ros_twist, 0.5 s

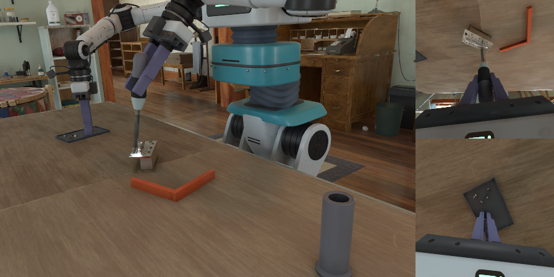R 505 -299 15, 0 1 -100, -40 -92 -1, 6. L 503 102 202, 62 -8 -78, 1 99 -10, 34. Base. Camera 829 835 323, -55 -78 -30, -81 59 -5

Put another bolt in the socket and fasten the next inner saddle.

right_twist: {linear: {x: 0.000, y: 0.000, z: -0.001}, angular: {x: 0.00, y: 0.00, z: 0.00}}
right_gripper: {position: 0.000}
left_twist: {linear: {x: 0.040, y: -0.032, z: 0.000}, angular: {x: 0.18, y: 0.24, z: 0.00}}
left_gripper: {position: 0.000}
cmd_vel: {linear: {x: 0.000, y: 0.000}, angular: {z: 0.000}}
